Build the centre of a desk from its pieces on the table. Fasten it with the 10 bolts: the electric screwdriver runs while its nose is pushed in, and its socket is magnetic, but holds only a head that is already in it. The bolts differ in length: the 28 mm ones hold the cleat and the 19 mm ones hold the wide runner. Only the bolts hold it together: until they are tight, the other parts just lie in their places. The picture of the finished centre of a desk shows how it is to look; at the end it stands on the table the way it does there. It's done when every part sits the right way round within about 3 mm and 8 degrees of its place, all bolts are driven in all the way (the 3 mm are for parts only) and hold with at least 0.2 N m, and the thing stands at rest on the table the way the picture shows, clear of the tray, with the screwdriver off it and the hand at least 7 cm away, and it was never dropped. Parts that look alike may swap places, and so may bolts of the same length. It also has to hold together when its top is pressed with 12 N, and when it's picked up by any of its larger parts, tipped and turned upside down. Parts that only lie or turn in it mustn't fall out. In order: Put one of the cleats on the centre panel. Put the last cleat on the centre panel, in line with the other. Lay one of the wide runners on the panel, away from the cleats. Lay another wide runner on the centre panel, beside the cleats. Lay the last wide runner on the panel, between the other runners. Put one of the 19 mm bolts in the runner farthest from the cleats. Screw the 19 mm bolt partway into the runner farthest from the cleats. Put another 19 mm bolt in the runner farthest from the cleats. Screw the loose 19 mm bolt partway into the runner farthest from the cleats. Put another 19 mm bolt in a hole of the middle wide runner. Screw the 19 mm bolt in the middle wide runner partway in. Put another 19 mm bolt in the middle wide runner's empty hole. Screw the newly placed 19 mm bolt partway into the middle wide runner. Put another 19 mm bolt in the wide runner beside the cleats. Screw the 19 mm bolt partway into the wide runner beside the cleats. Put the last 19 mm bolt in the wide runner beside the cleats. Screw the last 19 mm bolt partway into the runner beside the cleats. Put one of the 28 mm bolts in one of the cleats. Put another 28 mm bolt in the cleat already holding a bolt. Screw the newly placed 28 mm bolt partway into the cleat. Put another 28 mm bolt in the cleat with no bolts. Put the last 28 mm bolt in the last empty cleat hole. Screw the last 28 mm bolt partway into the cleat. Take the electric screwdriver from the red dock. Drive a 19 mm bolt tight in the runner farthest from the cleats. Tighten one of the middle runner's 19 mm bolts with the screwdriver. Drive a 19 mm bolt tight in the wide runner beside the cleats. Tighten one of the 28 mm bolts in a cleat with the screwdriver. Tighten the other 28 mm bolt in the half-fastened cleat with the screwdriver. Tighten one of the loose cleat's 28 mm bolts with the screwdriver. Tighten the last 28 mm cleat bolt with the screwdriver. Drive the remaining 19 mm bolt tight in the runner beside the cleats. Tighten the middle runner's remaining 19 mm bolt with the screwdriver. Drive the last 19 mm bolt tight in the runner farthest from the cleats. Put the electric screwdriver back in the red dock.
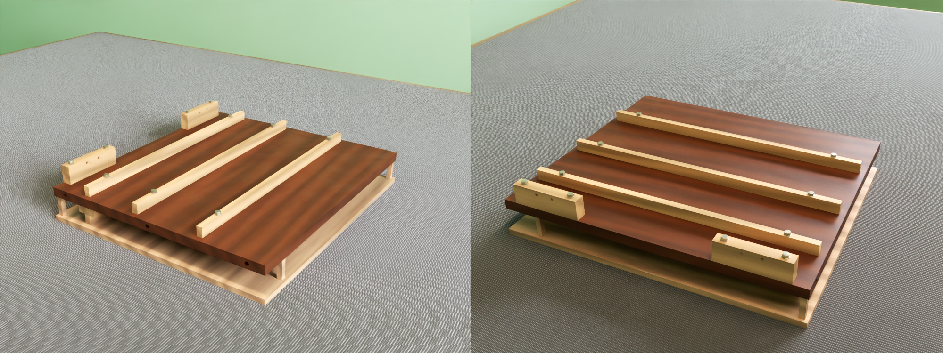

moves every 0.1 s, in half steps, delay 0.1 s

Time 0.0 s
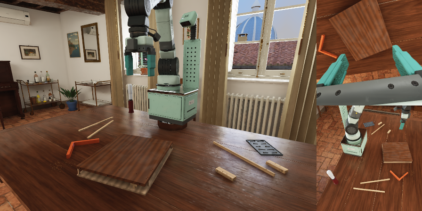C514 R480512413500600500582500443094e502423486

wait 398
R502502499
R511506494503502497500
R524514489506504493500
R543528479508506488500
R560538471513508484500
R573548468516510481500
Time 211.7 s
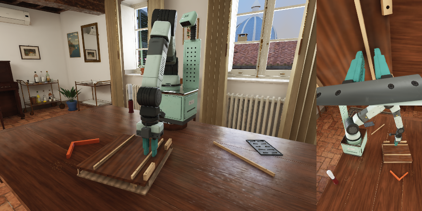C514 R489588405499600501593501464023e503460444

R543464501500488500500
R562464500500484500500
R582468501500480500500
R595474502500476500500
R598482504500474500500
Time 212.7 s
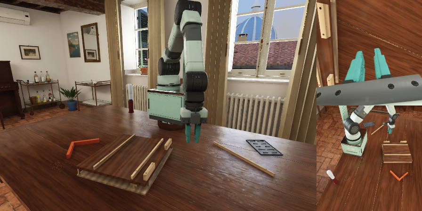C514 R532576407499600501600501502023e528450453

R599510518499476498500
R600512520500474500500
R596516521500476500500
R593520525500476500500
R596526528500476500500
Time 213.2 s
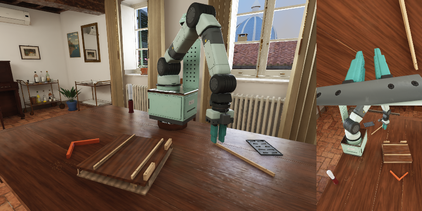C514 R559579412499600500597501525023e543452455

R589528526500478500500
R585534527500478500500
R571536522499482498500
R551542517499486498500
R530542512500492500500
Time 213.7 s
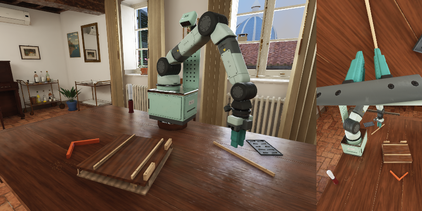C514 R582588419499600500590500543023e557460457

R514536508500496500500
R505528502
R501516497
R500508500
hold
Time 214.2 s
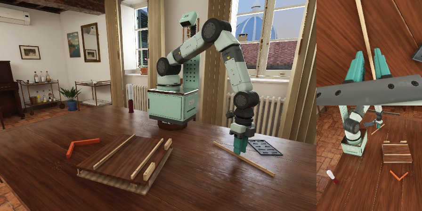C514 R585595420499600500589501546023e561467456

hold
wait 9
R500504500
R500510500
R500514500
R500516500
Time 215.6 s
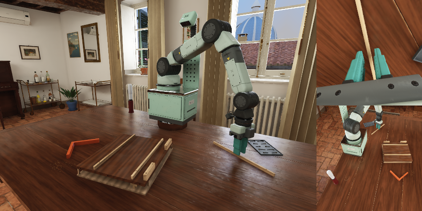C514 R584597420499600500589501546023e561468455

R498516501
R500510500
R500506500
hold
R500502500
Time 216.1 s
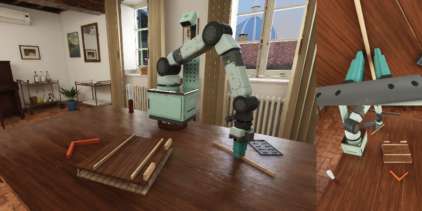C514 R584600420499600500589501546023e562471454

R500500500500500500477
R500500500
hold
hold
hold
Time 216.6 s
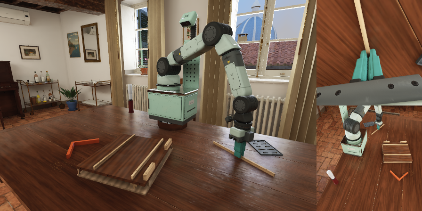C514 R584600420499600500589501546006e562471454

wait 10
R500496500
R498488501
R493476498
R483464496500504500500
R464456490500508500500
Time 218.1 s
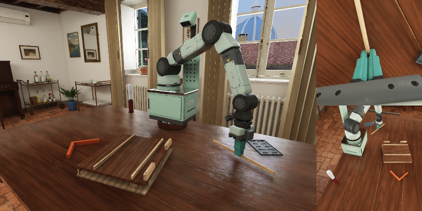C514 R584597420499600500589501546005e561468455

R446454482500512500500
R427458476500516500500
R414462475500520500500
R407464475500520500500
R403466477503520501500
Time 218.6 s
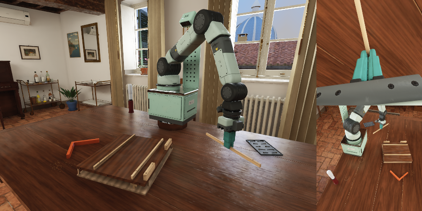C514 R568586415500600500594500534005e549458455

R405470481503520501500
R404472483500522500500
R404476483500520500500
R402480484500520500500
R401484486500522500500
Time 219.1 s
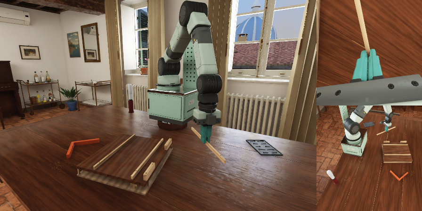C514 R541578411500600501599500516005e532450453

R400488491501522502500
R401494493501522502500
R398498496500522500500
R399502500500522500500
R399504500498522501500
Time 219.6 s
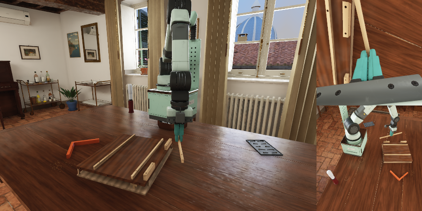C514 R514575408500600501600500495005e517448452

R400508502498522501500
R401514505500520500500
R404518507500520500500
R405520510501520502500e452520492
R420526509501518502500
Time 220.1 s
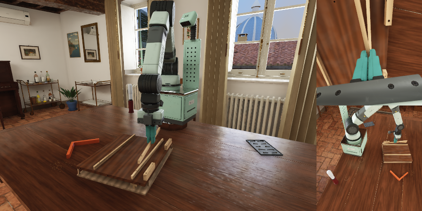C514 R487578410500600500597500475005e500450451

R441532508500514500500
R464534505500508500500
R483532500500504500500
R494526500
R498518501
